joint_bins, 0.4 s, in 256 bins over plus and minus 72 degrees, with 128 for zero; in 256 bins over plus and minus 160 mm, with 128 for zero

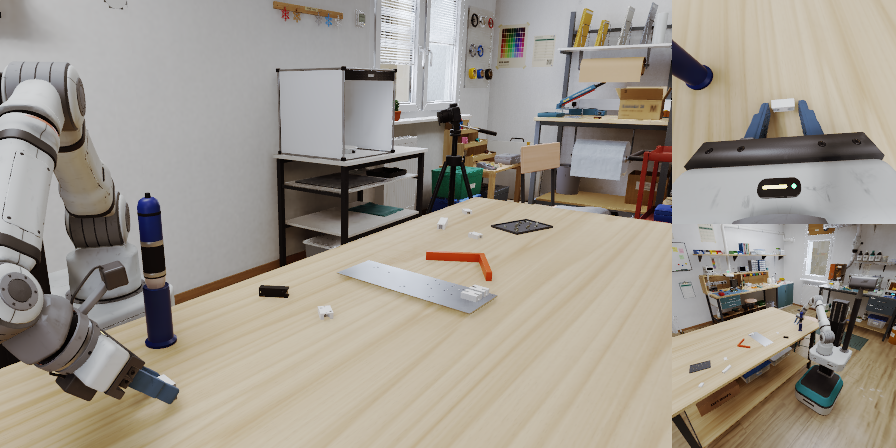R joints 130 45 83 38 81 -136, -187 -507 781, 70 -13 -71, -18 -98 0, 40. Torso joints 306. Base. Camera -544 -1025 1147, 80 54 -25, 56 -83 0

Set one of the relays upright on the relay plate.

128 128 128 128 128 128 56 128 128 128 128
